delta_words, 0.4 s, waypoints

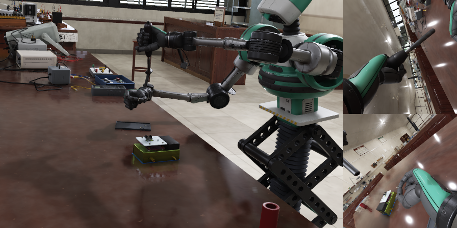R -98 408 1678, 37 8 -93, -92 -8 -38, 0, tips 18 40 106, 19 53 107, 7 44 68, -10 41 59, -21 40 54. L -131 186 1645, -94 26 -21, 27 23 -93, 0, tips 35 -64 103, 20 -39 66, 6 -38 66, -10 -34 62, -22 -32 59. Base. Camera 540, 2 26 97, 100 -8 0

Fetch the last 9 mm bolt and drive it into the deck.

R right 11 up 18 near 19 tipnear 12 cw 4 tipright 8t500502499i500497498m500500500r500500500l500500500 L right 1 up 1 tipaway 0t500499499i500494492m500492494r498492493l500491488 B500500500
